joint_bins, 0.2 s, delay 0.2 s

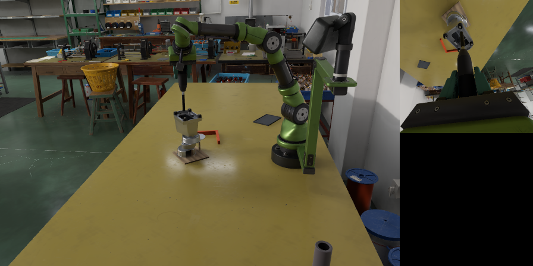R joints -30 21 -7 62 -77 123 50, 437 68 382, 17 -56 -81, 96 28 1, 37. Camera 173 1244 648, 16 -91 -39, -99 -16 -4

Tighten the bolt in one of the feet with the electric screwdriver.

126 123 130 141 129 118 144 0
